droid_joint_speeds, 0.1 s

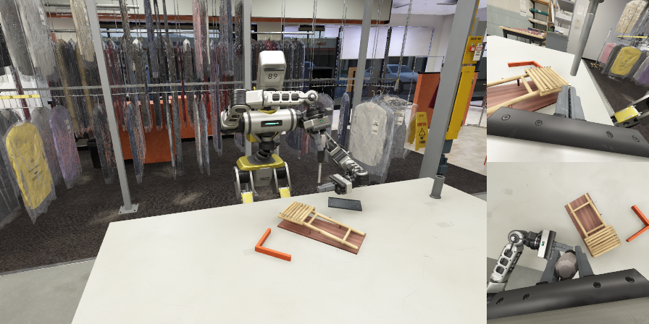R joints 120 2 -98 79 103 -75 52, 475 98 307, 35 17 -92, 42 -91 -1, 27. L joints 30 35 -30 80 -55 73 -84, 469 106 112, 0 -99 -13, -100 0 0, 2. Torso joints 349. Base. Camera 1436 -471 630, -92 22 -34, 24 97 -2

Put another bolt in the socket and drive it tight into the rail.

[-0.04, 0.00, -0.02, 0.04, -0.04, 0.04, 0.03, 1.00, 0.00, 0.00, 0.00, 0.00, 0.00, 0.00, 0.00, 0.97, 0.000, 0.000, 0.000, 0.00]
